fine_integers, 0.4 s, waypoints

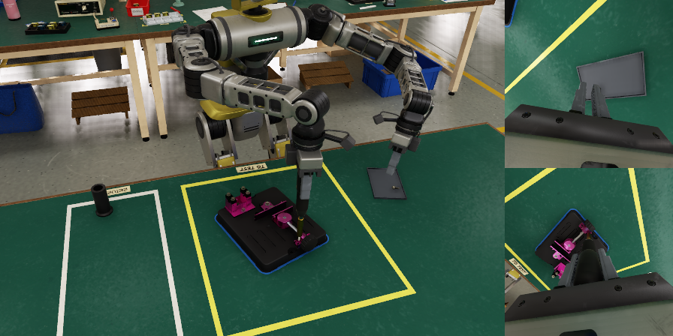R 596 -157 212, 0 0 -100, 92 -38 0, 34. L 503 212 78, 8 -29 -95, -52 80 -29, 12. Base. Camera 1231 -603 841, -72 36 -60, 45 89 0
59585,-15698,21199,26084,17457,-26,3426,50325,21227,7802,8680,-29801,4829,1156,0,0,0

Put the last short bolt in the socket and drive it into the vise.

59559,-15677,21357,26103,17454,-4,2426,51395,23428,6884,14494,-27691,1349,1155,3,10,1
